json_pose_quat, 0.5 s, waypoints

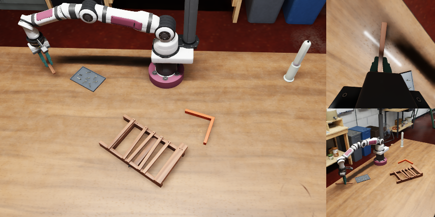R -5 -568 58, 0 -1 -100, -60 80 -1, 12. Camera 903 62 1084, -55 -5 -84, -6 100 -3
{"arm": {"position": [-0.005, -0.568, 0.058], "rotation": [0.000, 0.319, -0.948, 0.003], "gripper": 0.012}}

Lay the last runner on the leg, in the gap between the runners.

{"arm": {"position": [0.048, -0.506, 0.084], "rotation": [-0.001, 0.442, -0.897, 0.000], "gripper": 0.009}}
